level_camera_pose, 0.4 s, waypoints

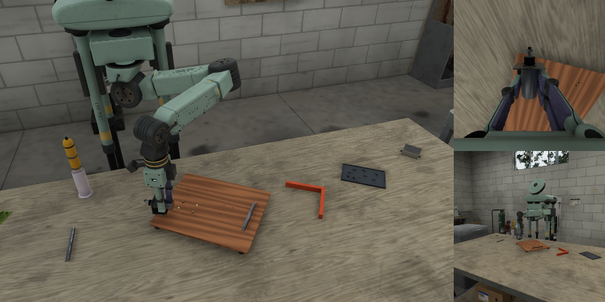R -196 691 712, -1 100 0, 13 0 99, 29. Base. Camera 779, -1 58 81, 100 1 0
R451673428499600500513500599029 B500500500

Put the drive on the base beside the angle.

R491672433500600500531500595000
